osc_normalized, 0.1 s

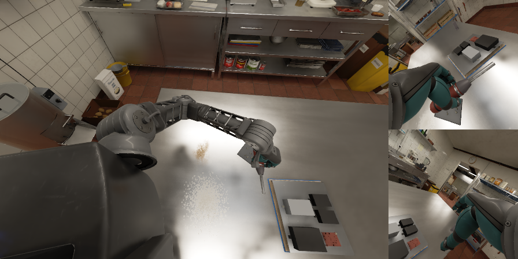R 568 -240 1103, 47 17 -87, 82 29 50, 87, tips 15 -4 125, 21 98 125, 3 97 125, -13 98 122. L 469 172 928, -8 5 -100, -94 32 9, 29, tips 16 -26 124, 24 -70 125, 6 -70 125, -10 -43 56. Base. Head 80 60. Camera 171 67 1475, 9 49 -86, 98 -17 0

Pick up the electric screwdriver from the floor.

[0.000, 0.000, 0.000, 0.000, 0.000, 0.000, -0.82, 0.000, 0.000, 0.000, 0.000, 0.000, 0.000, 0.000, 0.000, 0.000, 0.000, 0.000, 0.000, 0.000, 0.000, 0.000, 0.000, 0.000, 0.000, 0.71, 0.000, 0.000, 0.000, 0.000, 0.000, 0.000, 0.000, 0.000, 0.000, 0.000, 0.000, 0.000, 0.015, 0.054, 0.046, 0.000, 0.000]
